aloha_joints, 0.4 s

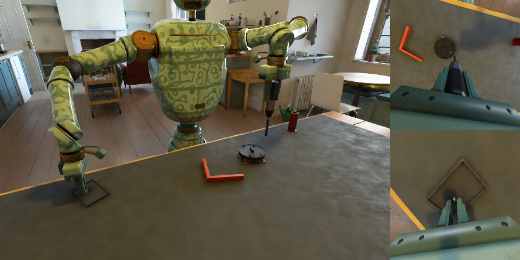R joints 45 79 -66 80 105 -71 120, 385 -572 775, 0 0 -100, 98 -18 0, 11. L joints 113 30 -104 98 133 -99 95, 489 121 1017, -1 0 -100, 2 100 0, 32. Torso joints 311. Base. Camera 1074 -507 1252, -81 42 -41, 46 89 -1
[1.976, 0.517, -1.808, 1.712, 2.324, -1.734, 1.664, 0.29, 0.793, 1.371, -1.156, 1.388, 1.834, -1.242, 2.099, 0.10, 0.311, 0.000, 0.000, 0.000]

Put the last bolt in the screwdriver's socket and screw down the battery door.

[1.979, 0.517, -1.807, 1.713, 2.327, -1.735, 1.665, 0.00, 0.792, 1.372, -1.154, 1.378, 1.839, -1.241, 2.086, 0.10, 0.311, 0.000, 0.000, 0.000]
